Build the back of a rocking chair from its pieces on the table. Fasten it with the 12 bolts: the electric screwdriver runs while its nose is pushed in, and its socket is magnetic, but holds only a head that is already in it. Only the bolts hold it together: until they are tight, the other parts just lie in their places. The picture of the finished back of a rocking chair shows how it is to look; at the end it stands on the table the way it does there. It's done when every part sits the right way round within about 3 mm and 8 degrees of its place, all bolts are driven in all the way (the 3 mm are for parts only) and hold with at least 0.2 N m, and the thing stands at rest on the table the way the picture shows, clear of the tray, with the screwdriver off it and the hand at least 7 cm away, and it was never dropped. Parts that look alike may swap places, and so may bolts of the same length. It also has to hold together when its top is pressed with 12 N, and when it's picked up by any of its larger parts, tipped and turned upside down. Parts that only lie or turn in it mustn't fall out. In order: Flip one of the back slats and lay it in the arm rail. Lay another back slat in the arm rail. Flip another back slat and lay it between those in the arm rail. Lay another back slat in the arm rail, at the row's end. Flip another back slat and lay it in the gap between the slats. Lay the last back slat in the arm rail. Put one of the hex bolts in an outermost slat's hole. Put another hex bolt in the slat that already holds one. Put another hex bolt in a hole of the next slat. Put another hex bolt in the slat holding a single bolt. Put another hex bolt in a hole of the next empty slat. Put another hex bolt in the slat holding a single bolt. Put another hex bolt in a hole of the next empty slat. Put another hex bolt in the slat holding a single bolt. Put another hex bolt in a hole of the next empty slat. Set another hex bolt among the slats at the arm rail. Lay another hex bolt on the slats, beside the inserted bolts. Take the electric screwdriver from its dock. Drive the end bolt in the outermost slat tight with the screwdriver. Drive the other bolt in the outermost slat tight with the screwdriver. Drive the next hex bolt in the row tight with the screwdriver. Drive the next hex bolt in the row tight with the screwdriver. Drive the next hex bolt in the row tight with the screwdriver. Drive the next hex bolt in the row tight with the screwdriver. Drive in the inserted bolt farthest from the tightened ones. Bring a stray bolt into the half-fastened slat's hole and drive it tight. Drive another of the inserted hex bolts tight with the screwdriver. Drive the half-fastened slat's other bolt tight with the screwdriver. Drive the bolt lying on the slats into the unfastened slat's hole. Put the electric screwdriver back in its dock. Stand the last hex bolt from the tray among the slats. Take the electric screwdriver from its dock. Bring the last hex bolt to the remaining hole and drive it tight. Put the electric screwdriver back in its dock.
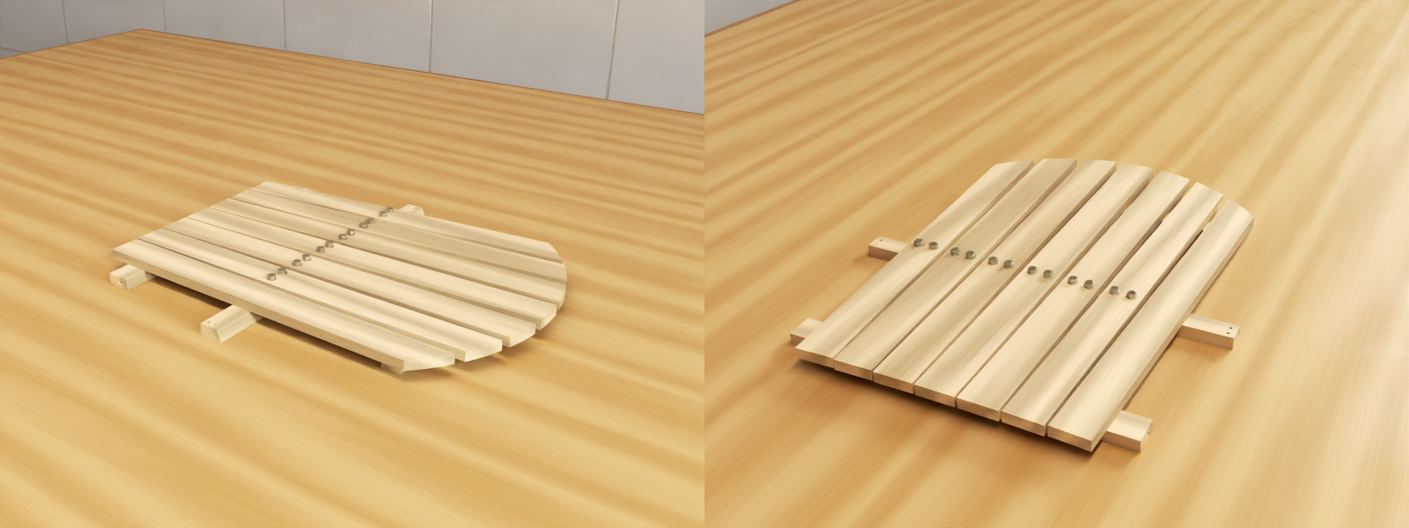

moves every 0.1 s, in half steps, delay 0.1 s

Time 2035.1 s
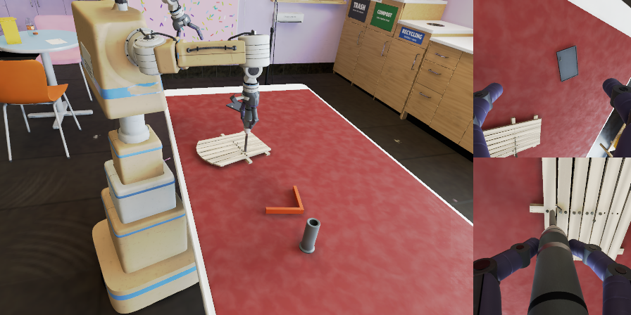C534 R521647533502600503450498586026t500481645i500523646e515561480 L452602650537590522571458557109t500563646i500438647e379525658

hold
hold
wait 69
L499498498
L502506490498502500500
L509516480494502500500
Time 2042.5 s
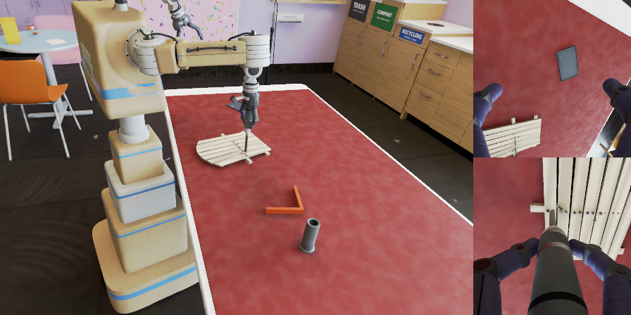C534 R521647533502600503450498586026t500481645i500523646e515561480 L452602650537590522571458557109t500563646i500438647e379525658

L519530468488504499500
L526544455484508498500
L531556442480510499500
L535562435476510498500
L539566429474510497500
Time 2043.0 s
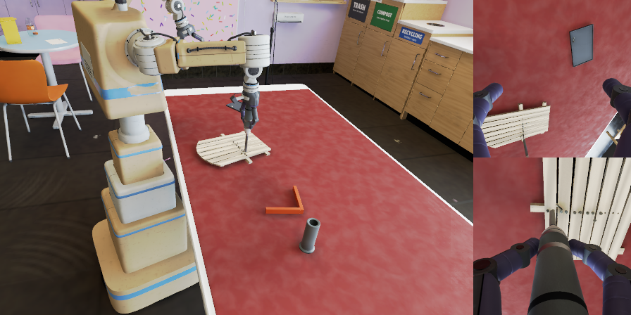C534 R521647533502600503450498586026t500481645i500523646e515561480 L459614638538592507574466558109t500563646i500438647e387530660

L537568427474510496500
L536568431474510496500e550554506
L536570431474512497500
L538566431474512497500
L539566429474510496500
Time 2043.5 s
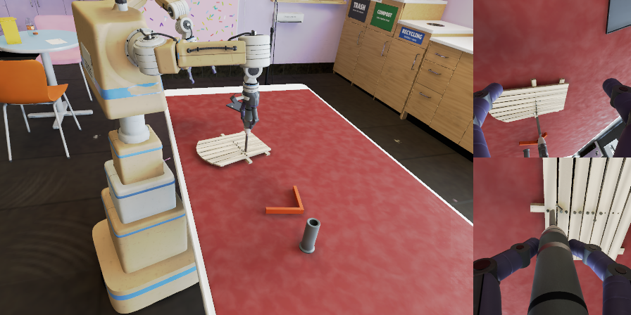C534 R521647533502600503450498586026t500481645i500523646e515561480 L469633619538591482579478557109t500563646i500438647e401543662

L539566429474510496500
L539564429474510496500
L539568427474510496500e549576479
L537568427474510496500
L538572425474510496500
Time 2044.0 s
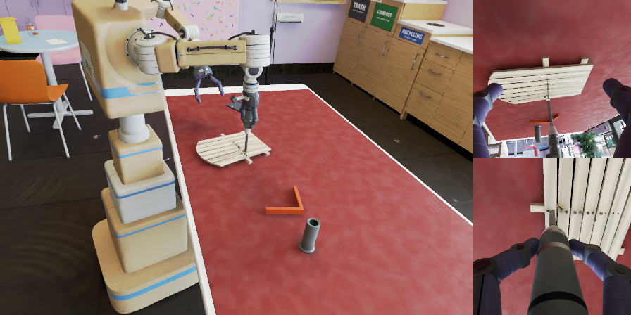C534 R521647533502600503450498586026t500481645i500523646e515561480 L480651600537583458584489553109t500563646i500438647e414562659

L537572429474510496500
L534560440478510497500
L529550452482508498500
L520536464486504497500
L510524476490502498500
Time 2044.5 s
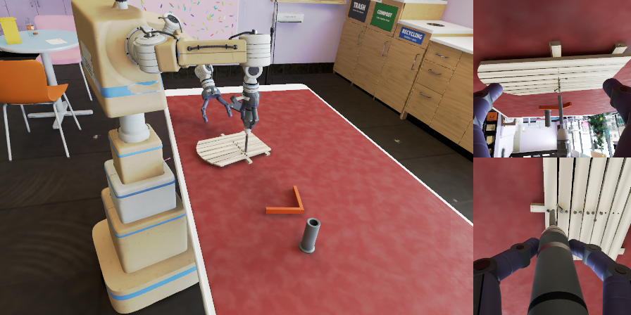C534 R521647533502600503450498586026t500481645i500523646e515560480 L489668583533573440589499547109t500563646i500438647e424583648

L503512488
L501502496
hold
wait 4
R493496504
R487500511
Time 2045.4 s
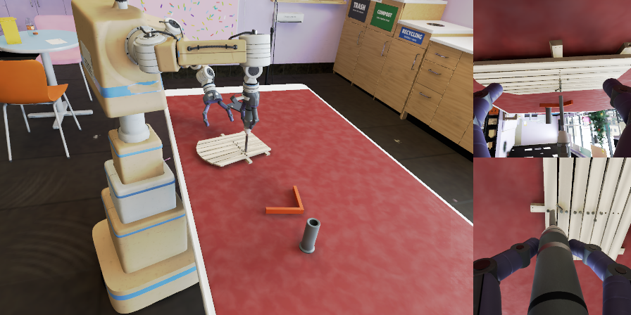C534 R521647532502600503450498586026t500481645i500523646e515560480 L491670581533571437589499546109t500563646i500438647e425588645

R486500513e499496518
R490498508
hold
R496496499
hold
